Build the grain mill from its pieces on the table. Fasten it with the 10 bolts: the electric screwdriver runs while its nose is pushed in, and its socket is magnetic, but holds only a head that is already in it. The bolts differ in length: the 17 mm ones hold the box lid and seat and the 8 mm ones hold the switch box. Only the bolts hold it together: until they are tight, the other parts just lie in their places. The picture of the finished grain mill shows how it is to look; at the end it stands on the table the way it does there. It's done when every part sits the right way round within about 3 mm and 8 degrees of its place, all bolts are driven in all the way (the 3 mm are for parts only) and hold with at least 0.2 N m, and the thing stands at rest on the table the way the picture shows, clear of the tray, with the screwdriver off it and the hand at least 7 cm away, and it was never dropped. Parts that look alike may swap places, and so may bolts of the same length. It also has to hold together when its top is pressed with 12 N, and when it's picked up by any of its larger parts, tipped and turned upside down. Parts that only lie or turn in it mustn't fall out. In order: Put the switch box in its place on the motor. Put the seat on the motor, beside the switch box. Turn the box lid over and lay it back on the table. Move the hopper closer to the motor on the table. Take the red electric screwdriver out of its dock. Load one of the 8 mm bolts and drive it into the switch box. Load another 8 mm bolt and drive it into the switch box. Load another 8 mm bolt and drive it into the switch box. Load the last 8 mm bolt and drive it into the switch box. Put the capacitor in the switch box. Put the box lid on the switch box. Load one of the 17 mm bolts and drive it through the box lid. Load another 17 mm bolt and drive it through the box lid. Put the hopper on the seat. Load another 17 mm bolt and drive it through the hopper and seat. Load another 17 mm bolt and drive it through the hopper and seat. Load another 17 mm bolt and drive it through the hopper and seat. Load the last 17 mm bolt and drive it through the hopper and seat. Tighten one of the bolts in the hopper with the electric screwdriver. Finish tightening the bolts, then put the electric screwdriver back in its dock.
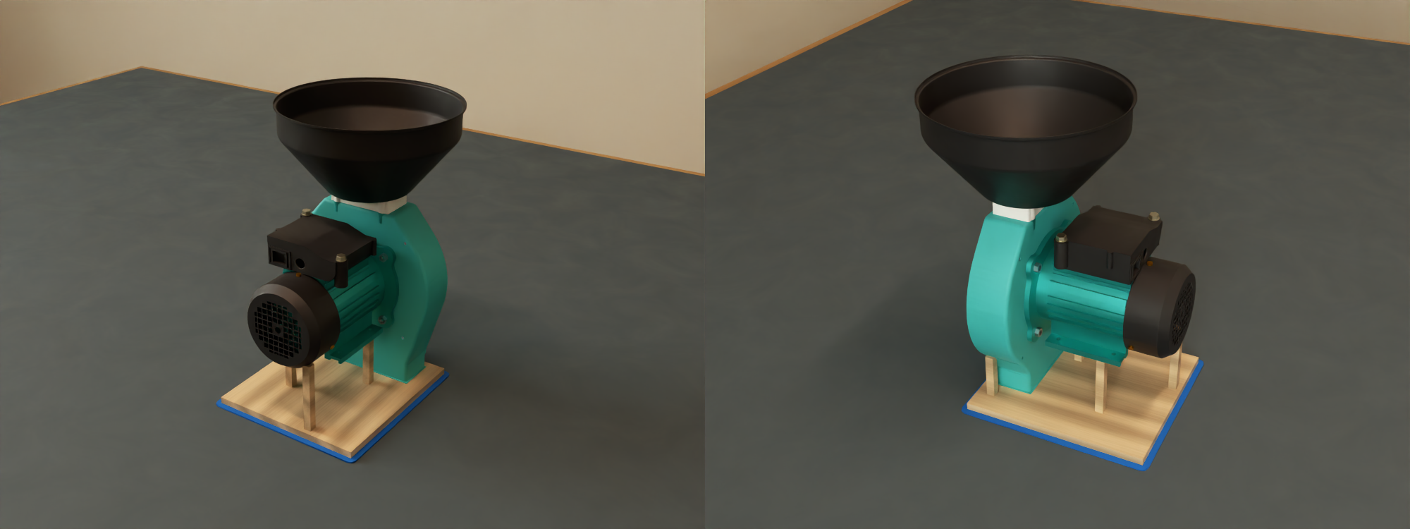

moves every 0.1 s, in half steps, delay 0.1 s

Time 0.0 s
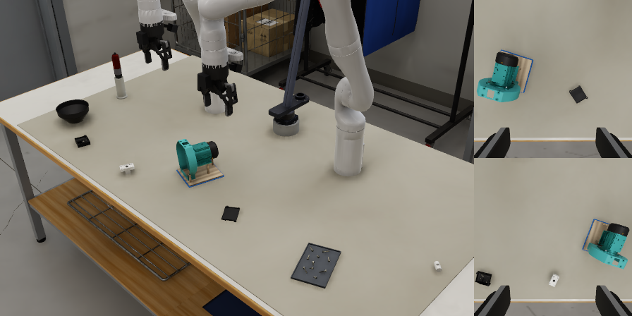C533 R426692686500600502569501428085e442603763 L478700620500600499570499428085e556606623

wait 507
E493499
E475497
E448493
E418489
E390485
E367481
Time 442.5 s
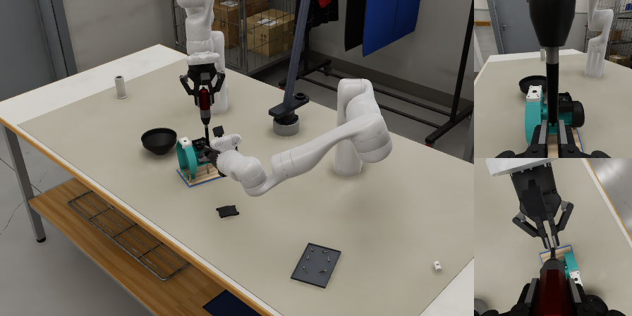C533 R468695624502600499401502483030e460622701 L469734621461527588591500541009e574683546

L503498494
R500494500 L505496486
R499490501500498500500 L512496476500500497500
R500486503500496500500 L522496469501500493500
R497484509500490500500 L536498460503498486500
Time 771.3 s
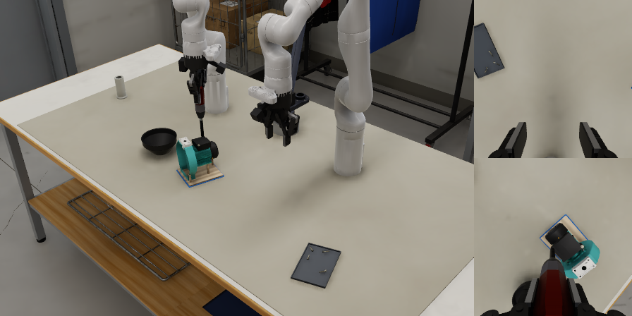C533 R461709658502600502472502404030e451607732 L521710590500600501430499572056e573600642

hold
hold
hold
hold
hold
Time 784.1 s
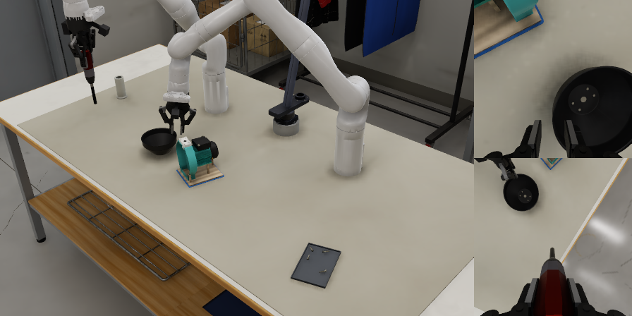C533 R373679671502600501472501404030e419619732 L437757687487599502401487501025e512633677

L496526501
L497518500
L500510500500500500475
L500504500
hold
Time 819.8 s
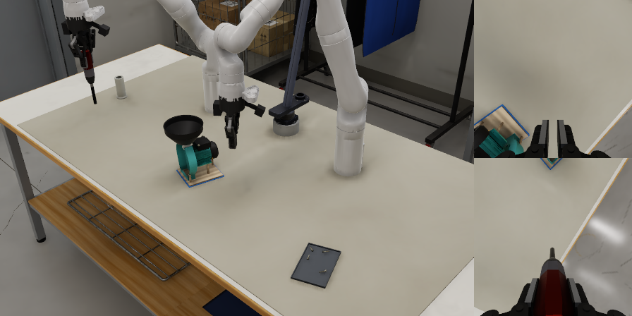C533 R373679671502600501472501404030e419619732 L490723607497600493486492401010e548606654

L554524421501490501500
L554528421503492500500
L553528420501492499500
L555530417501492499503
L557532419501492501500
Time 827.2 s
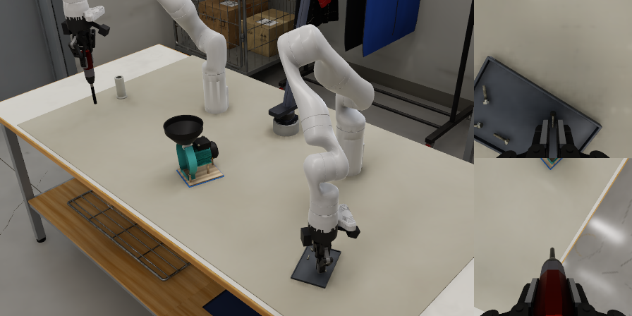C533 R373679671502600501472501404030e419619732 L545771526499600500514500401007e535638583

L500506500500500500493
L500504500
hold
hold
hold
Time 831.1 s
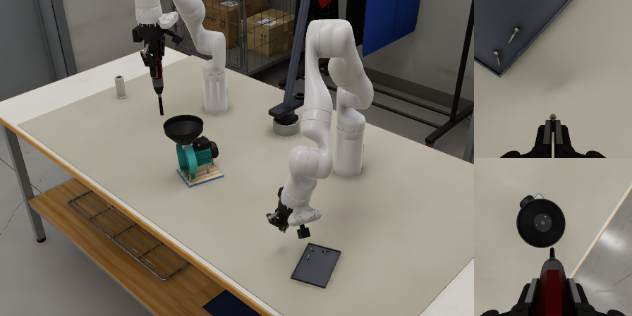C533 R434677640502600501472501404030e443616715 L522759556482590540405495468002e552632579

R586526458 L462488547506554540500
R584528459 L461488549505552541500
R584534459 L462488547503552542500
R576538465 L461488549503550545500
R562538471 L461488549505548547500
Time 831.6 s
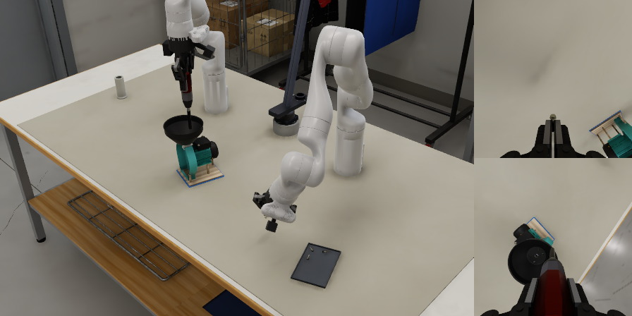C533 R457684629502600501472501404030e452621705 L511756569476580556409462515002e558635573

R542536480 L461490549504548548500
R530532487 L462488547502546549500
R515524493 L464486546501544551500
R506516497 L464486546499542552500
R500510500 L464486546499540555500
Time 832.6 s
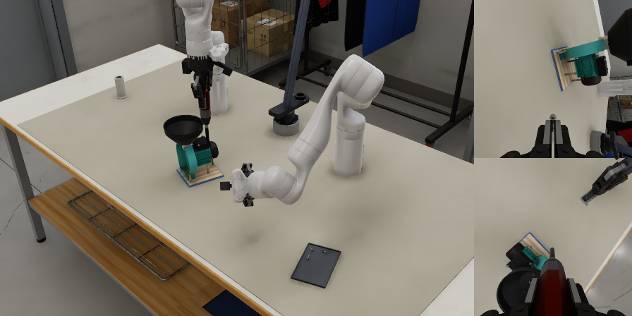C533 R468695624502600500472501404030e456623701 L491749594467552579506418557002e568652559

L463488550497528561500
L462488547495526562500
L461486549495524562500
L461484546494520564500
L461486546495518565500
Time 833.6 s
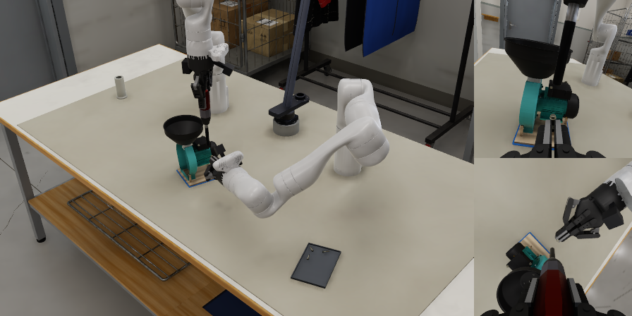C533 R468695624502600500472501404030e456623701 L471742618460518590589485542002e572688545

L489496514499502518500
hold
hold
hold
hold
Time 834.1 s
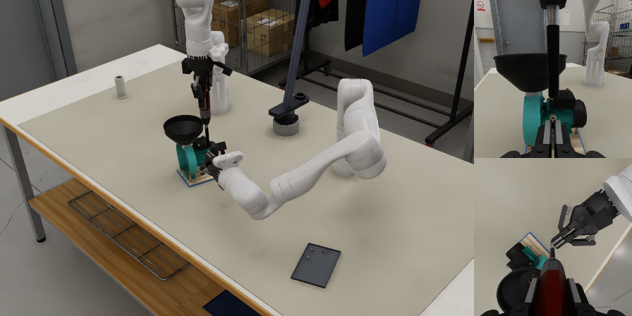C533 R468695624502600501472501404030e456623701 L469741622460513591591500541002e571695544

L500500500
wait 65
L500498500
L500494500
L500488500
L500486500
L500484500
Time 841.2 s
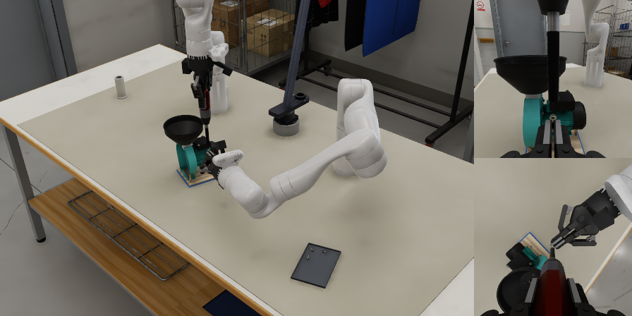C533 R468695624502600501472501404030e456623701 L469739622460513591591500541002e571694544

L501482501
R500498500500502500500 L501482501
L500486500
R500498500500508500500 L499490499
R500498500500514500500 L500494500
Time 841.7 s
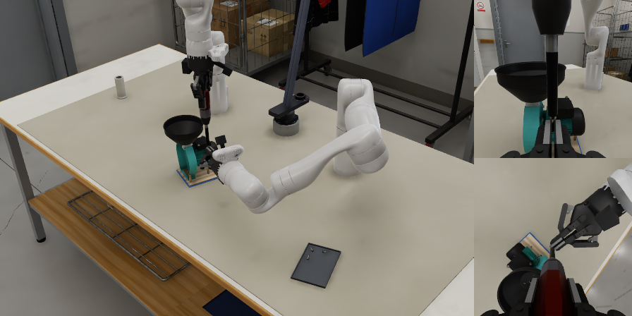C533 R468695624502600501471501404030e456623701 L469735622460513591591500541002e572690545

R500498500500520500500
R500500500500526500500
R500500500500532500500 L499498501
R500500500500534500500
R500500500500536500500
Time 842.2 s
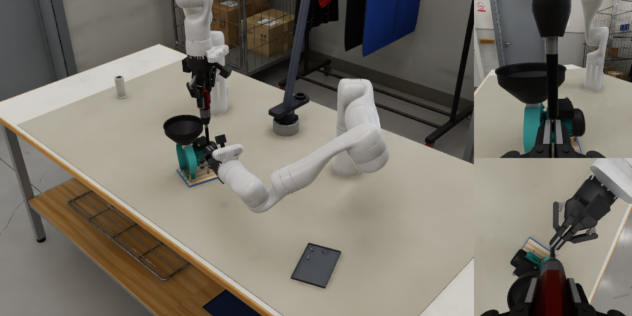C533 R468695624503600500447502415030e457623701 L469735622460513591591500541002e572690545

R501500499500536500500
R500500500500536500500
R500500500500536500500
R500500500499536499500
R500500500500536500500
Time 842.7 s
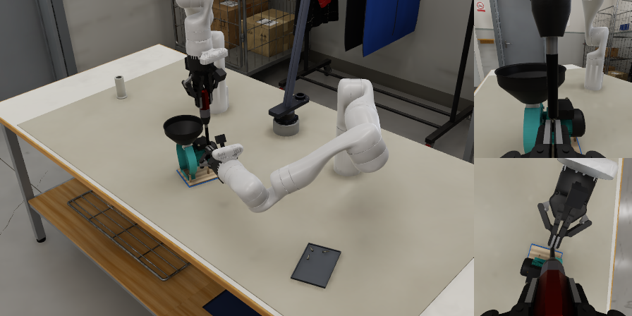C533 R467695624503600500425502434030e459623701 L469735622460513591591500541002e572690545

R503500500499536501500
R503500500500536500500
R500500500499536499500
R500502500499536499500
R500500500499534499500
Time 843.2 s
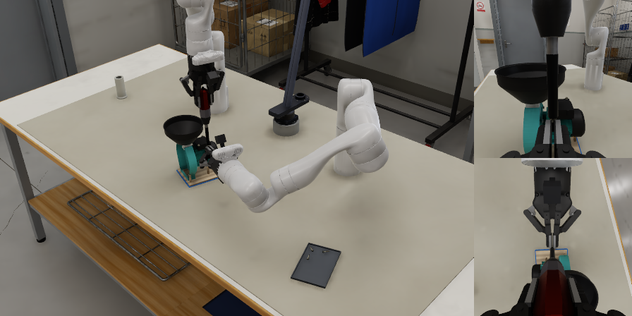C533 R468695624502600499407501462030e461622702 L469735622460513591591500541002e572690545

R500500500500532500500
R500500500500528500500
R500500500500520500500 L500496500
R500500500499512499500 L500494500
R500500500499502499500
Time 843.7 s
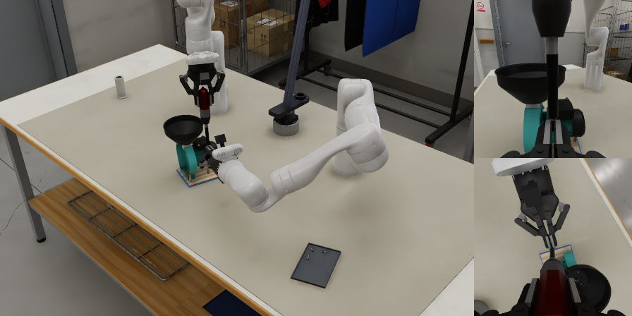C533 R468695624502600499401501486030e462622702 L469735622460513591591500541002e572690545

R500502500500496500500
R501504499500494500500
R501504499500494500500 L500496500
L500498500
R500504500
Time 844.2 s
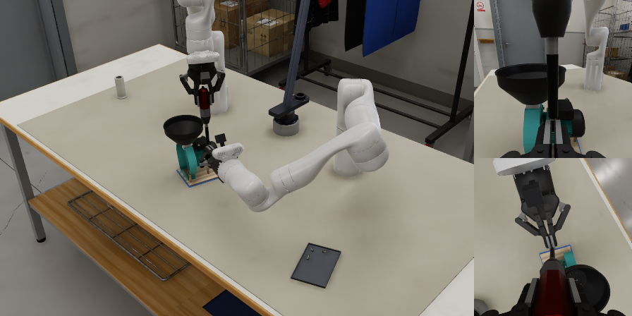C533 R468694624501600499401501483030e462622702 L469734622460513591591500541002e572689545

hold
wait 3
Le517538494
hold
hold
hold
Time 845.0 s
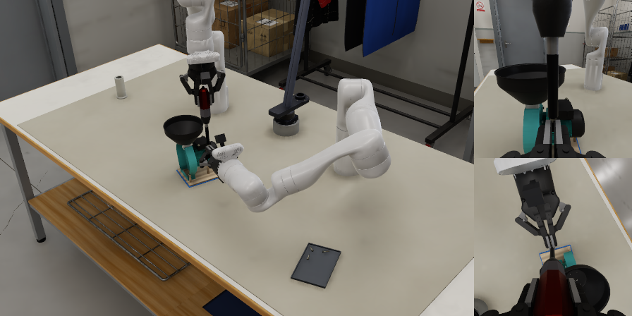C533 R468694624501600499401501483030e462622702 L469735622460513591591500541002e574694544

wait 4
L500500500
L500502500
L500508500
L500514500
L500520500
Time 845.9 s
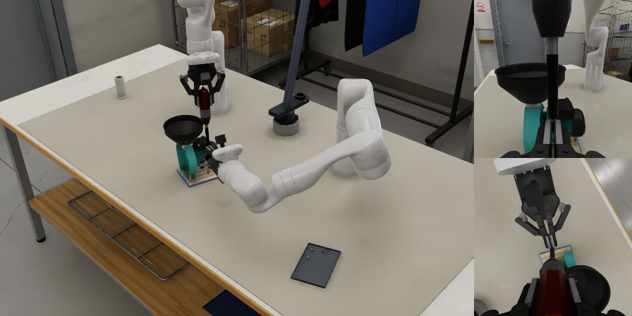C533 R468695624501600499401501483030e462622702 L469735622460513591591500541002e574695544

L500526500
L500524500
L500520500
L500512500
hold
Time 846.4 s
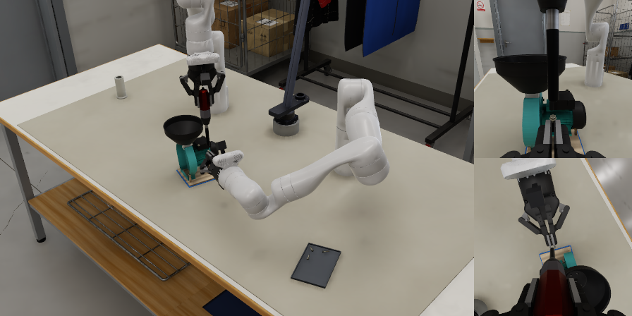C533 R468695624502600499401501483030e462622702 L469741622460513591591500541002e574699544

hold
hold
hold
Le503506500
hold
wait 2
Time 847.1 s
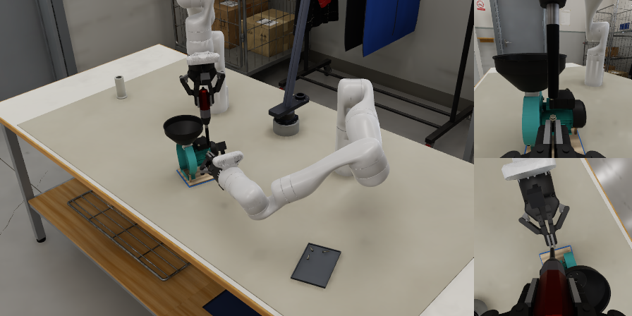C533 R468695624502600498401501483030e462622702 L469741622460513591591500541002e574700544

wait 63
L500498500
L500496500
L501490499
L501486499
L500482500
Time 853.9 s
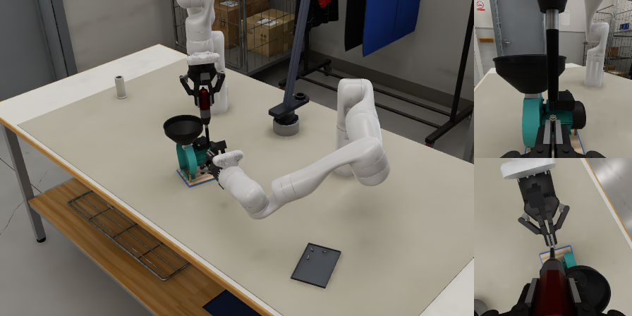C533 R468695624502600498401501483030e462622702 L469740622460513591591500541002e574699544

L499482501
L500482500
R500498500500498500500 L500486500
R500498500500494500500 L500490500
R500498500500488500500 L500494500
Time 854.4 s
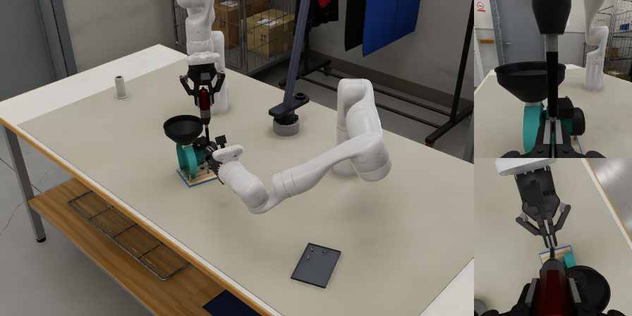C533 R468695624502600498402501482030e462622702 L469736622460513591591500541002e575696544

R500498500500480500500
R500498500500474500500
R499500499500470500500
R499500499500466500500
R500500500500464500500
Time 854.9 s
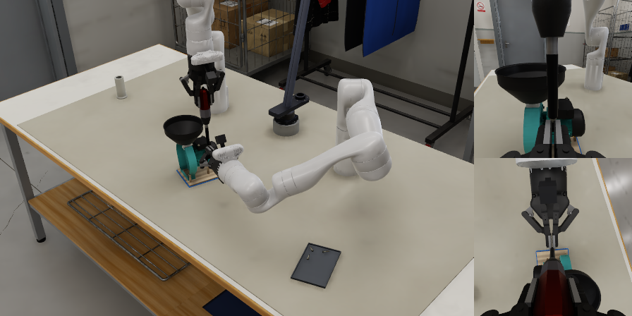C533 R468695624502600499408501461030e461622702 L469735622460513591591500541002e575695544

R500500500500464500500
R500500500500464500500
R500498500500464500500
R500498500500464500500 L500498500
R500498500500464500500
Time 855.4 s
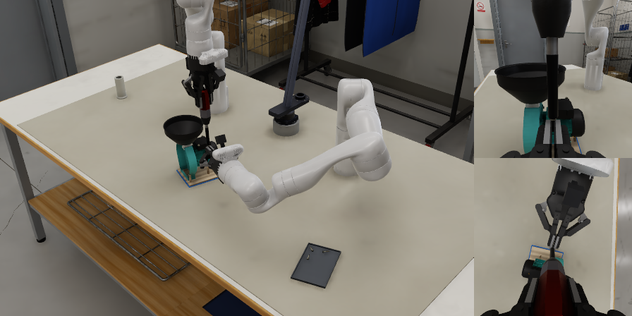C533 R468695624502600499426501433030e459622702 L469735622460513591591500541002e575696544

R499500499500466500500
R500500500500466500500
R500498500500464500500
R500498500500464500500
R500498500500464500500
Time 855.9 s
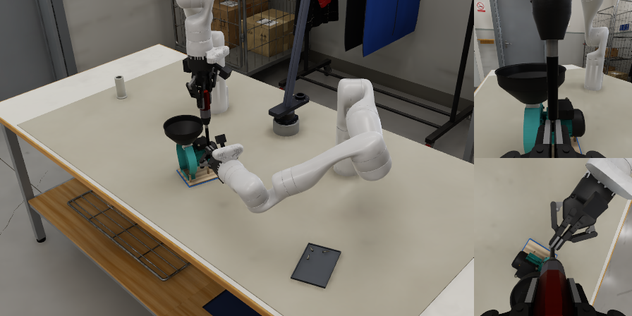C533 R468695624502600500451501413030e457623701 L469735622460513591591500541002e575695544

R500498500500466500500
R500496500500470500500
R500496500500478500500 L500498500
R499498499500488500500 L500498500
R500498500 L500496500
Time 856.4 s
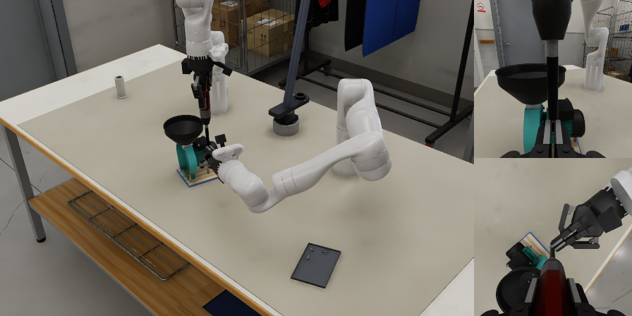C533 R468695623502600501475501403030e456624701 L469735622460513591591500541002e575695544

R500498500500502500500
R500500500500506500500
R500500500500506500500
R500500500500504500500
hold
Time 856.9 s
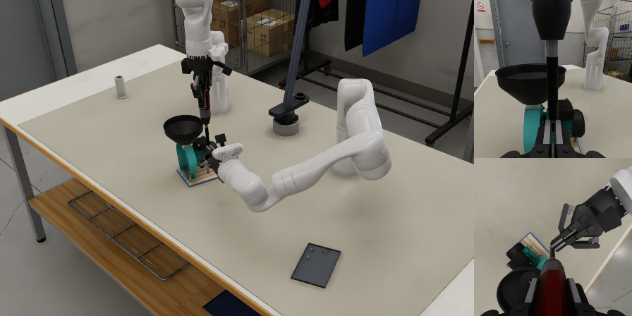C533 R468695623503600501473502404030e456624701 L469734622460513591591500541002e575695544

hold
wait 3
Le508526497
hold
hold
hold
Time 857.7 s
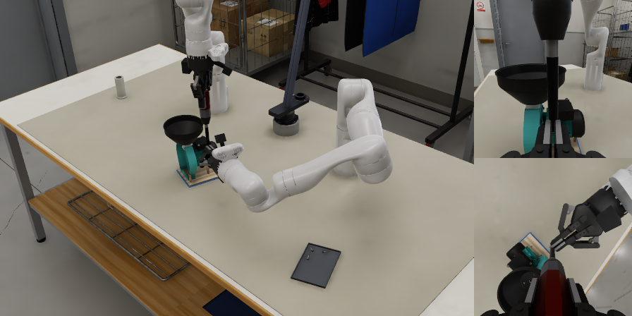C533 R468695623503600501472502404030e456624701 L469734622460513591591500541002e576698544

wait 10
L500500500500500500507
hold
L500500500500500500514
L500500500500500500503
hold
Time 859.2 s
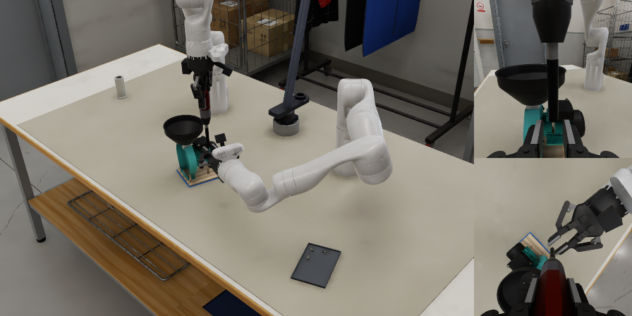C533 R468695623503600501472502404030e456624701 L469734622460513591591500541020e576698544

hold
hold
hold
L500500500500500500503
hold
L501500499
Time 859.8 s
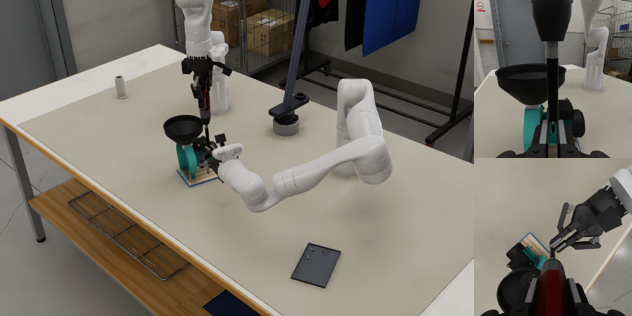C533 R468695623503600501472502404030e456624701 L469734622460513591591500541008e576698544

L504500493
R500494500 L510500481
R500486500 L518500470497498497500
R499474504 L528502460497492492500
R493460510 L537506450493488485500
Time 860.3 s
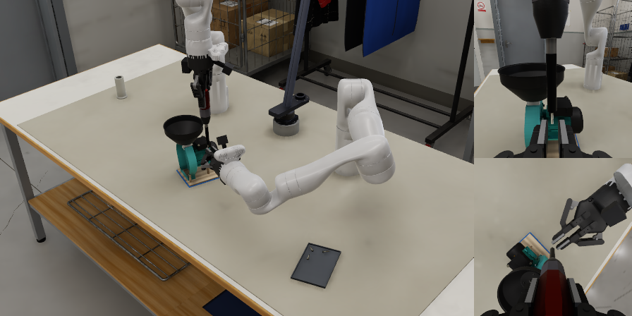C533 R468694623503600501472501404030e456624701 L471735618459514590591499541011e578697543

R485446516 L549514441491482477504
R475436523 L558516434487476470500
R469438532 L566524433484472465500
R465446539 L568524433481468462497
R464460543 L570526434481468459500
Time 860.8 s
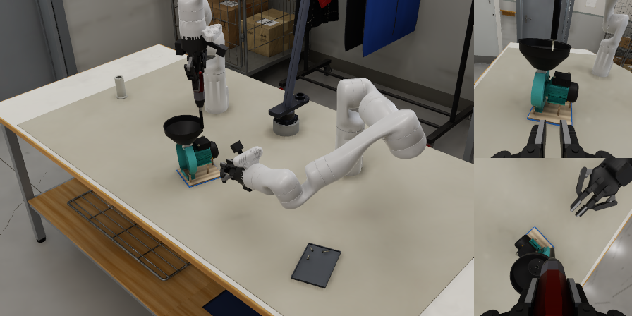C533 R463681628503600501472501404030e455621704 L483738603449532580580485558015e596679547

R464478546 L571522433481466459500
R465502542 L571522433481466459500
R471524536500500500500 L574526430481466459500
R476540527 L573528431482468458500
R485554519 L574528430482468458500
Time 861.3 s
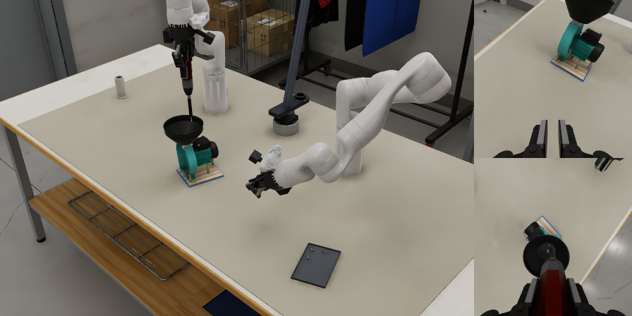C533 R454678639503600500472501404030e451614716 L502745585445563555551472582012e608649562

R492558511 L574526430480468458506
R496558504 L575526431480468458500
R496548501499500501500 L574526432480468458503
R500538500 L575526434481466459500
R501522501 L573524434481466459500
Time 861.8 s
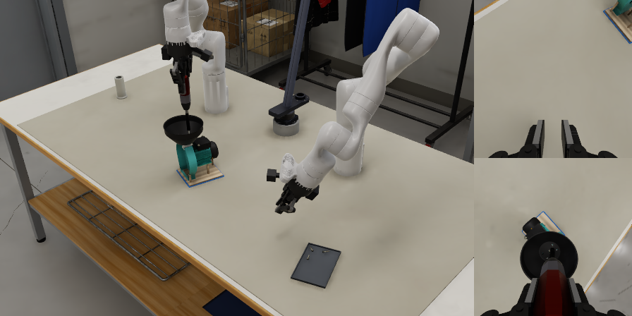C533 R452693642502600501472501404030e449612720 L522753566461588529514474596018e600628578

L573524431481468456500
R500500500 L568522435481470459500
L563520441483472463500
L552516453485478469500
L539512463488484475504
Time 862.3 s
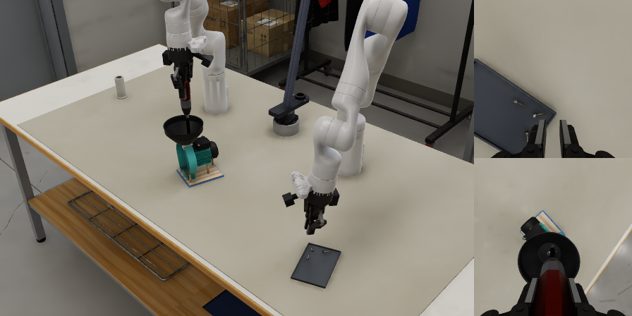C533 R452696642502600500472501404030e449612721 L541759549489599507479491597015e582620586

L527508476491490483500
L511506489
hold
L499502501500500497497
hold
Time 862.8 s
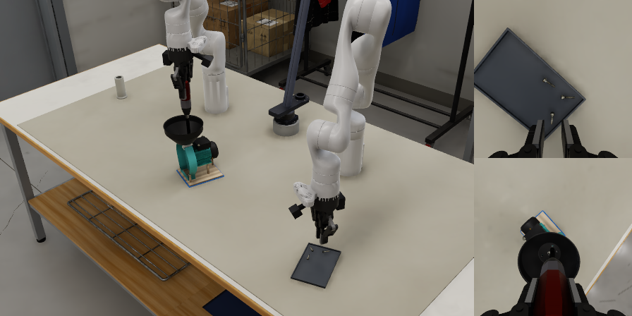C533 R452696642502600500472501404030e449612721 L547761544500600501470499595019e575620587

L500500500500500500500
L500500500
hold
hold
hold
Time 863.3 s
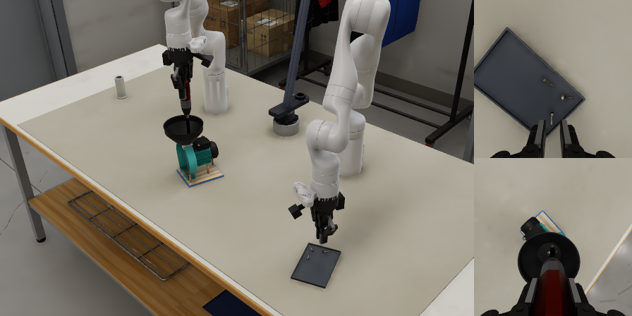C533 R452696642502600500472501404030e449612721 L547761544501600501470499595016e574620587

hold
hold
hold
hold
hold
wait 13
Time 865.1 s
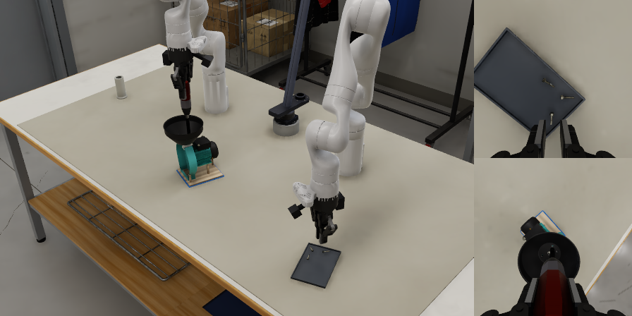C533 R452696642502600500472501404030e449612721 L547761544501600501470499595016e574620587

hold
hold
hold
hold
hold
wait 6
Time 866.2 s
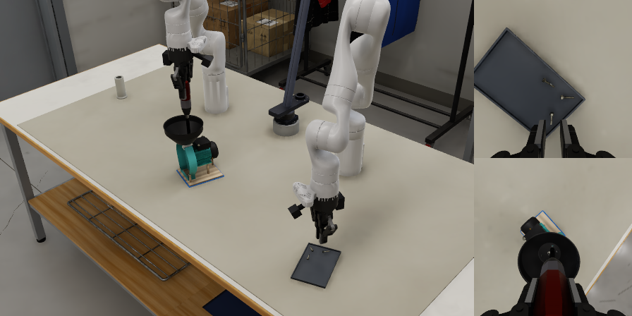C533 R452696642502600500472501404030e449612721 L547761544501600501470499595016e574620587

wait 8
R500500500
R500504500
R500506500
R500508500
R500510500
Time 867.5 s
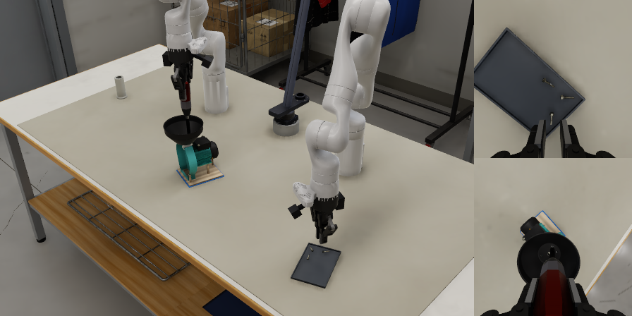C533 R452697642502600500472501404030e448612721 L547761544501600501470499595016e574620587

R500510500
R499508499
R499504499
R500504500
hold
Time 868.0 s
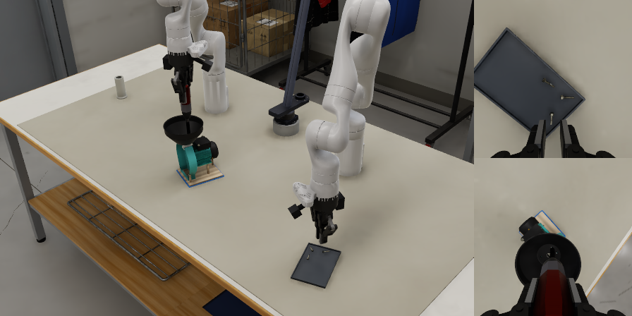C533 R452699641502600500472501404030e448612720 L547761544501600501470499595016e574620587

hold
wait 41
R500500500
R500502500
R500506500
R500508500
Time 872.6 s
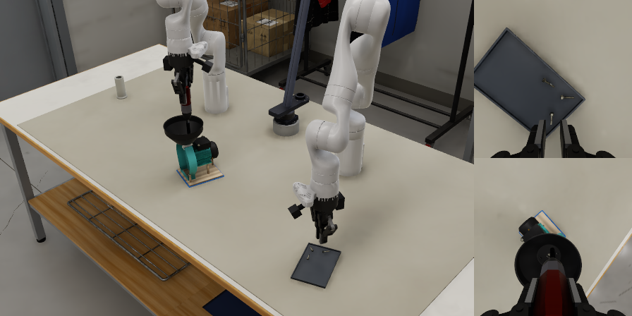C533 R452700641502600500472501404030e448612720 L547761544501600501470499595016e574620587

R500510500
R500508500
R500512500
R500514500
R500514500
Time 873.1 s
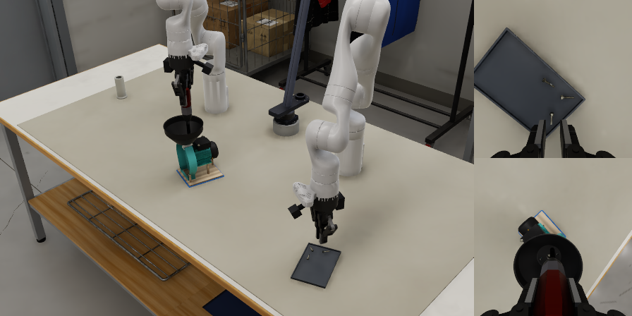C533 R452702641502600500472501404030e448612720 L547761544501600501470499595016e574620587

R500514500
hold
hold
hold
hold
